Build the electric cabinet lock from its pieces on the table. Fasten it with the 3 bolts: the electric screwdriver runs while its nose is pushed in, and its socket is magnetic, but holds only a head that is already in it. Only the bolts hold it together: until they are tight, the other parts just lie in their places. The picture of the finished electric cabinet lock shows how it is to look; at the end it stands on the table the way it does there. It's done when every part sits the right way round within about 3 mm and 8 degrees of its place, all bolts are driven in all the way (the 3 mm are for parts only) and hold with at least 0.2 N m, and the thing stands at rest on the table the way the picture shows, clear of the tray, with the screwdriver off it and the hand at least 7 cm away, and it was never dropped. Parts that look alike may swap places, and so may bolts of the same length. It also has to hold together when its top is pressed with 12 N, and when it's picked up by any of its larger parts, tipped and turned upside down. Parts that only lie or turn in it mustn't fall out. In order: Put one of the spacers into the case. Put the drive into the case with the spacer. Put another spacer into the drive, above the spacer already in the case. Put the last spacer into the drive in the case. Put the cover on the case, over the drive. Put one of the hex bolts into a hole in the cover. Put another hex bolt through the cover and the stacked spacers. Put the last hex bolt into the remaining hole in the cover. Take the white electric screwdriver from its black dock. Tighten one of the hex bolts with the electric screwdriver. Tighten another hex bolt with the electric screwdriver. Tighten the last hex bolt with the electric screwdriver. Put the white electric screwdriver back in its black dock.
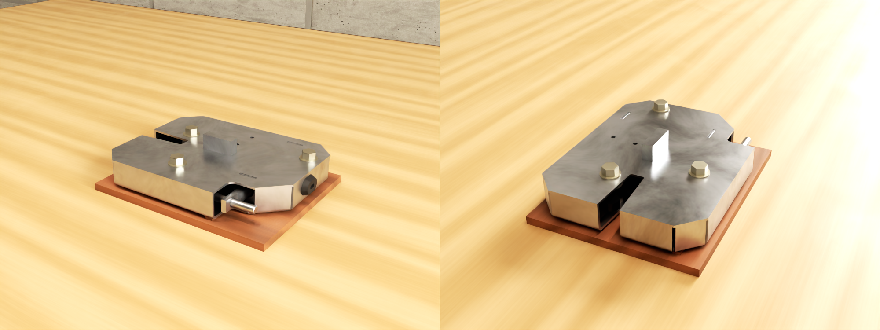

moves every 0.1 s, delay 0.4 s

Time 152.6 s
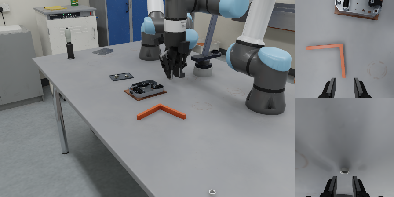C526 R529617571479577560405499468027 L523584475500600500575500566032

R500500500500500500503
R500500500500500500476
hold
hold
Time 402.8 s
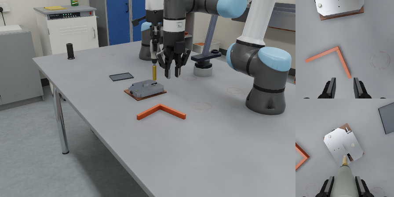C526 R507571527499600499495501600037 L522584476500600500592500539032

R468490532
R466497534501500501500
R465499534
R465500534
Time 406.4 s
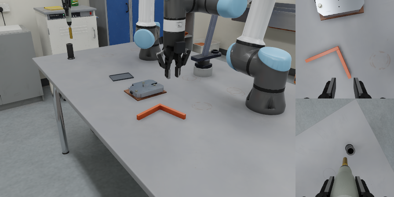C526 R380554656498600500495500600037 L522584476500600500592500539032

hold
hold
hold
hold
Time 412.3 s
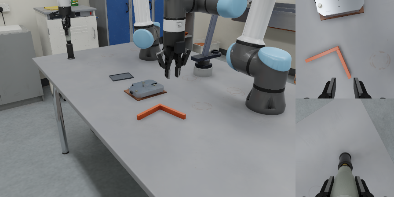C526 R375583660497600500495500600037 L522584476500600500592500539032

hold
hold
R500500499500500500525
hold
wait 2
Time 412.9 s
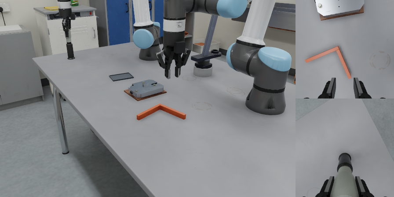C526 R375586660497600500495500600037 L522584476500600500592500539032

R500496500
R499487500
R499477500
R500471500
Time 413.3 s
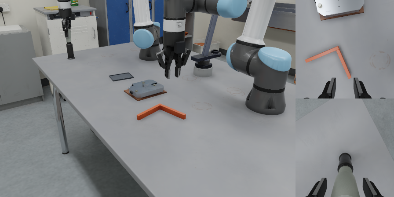C526 R375586660497600500495499600062 L522584476500600500592500539032

R500468501
R500470501
R500475501
R499482500
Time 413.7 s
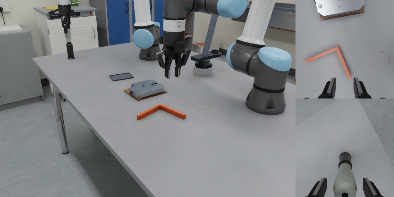C526 R375579660497600500495500600062 L522584476500600500592500539032

R499490500
R500496500
hold
R500500500
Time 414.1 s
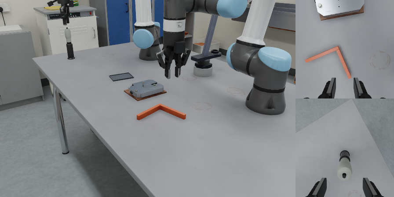C526 R375566660497600500495499600062 L522584476500600500592500539032

hold
hold
hold
hold
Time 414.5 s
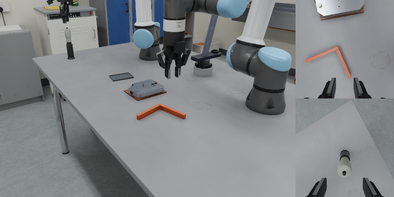C526 R375564660497600500495500600062 L522584476500600500592500539032

hold
hold
hold
hold
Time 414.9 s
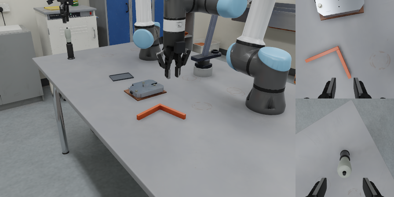C526 R375564660497600500495500600062 L522584476500600500592500539032

hold
hold
hold
hold
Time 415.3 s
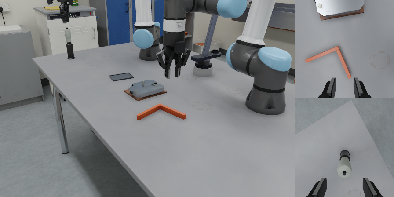C526 R375564660497600500495500600062 L522584476500600500592500539032

done
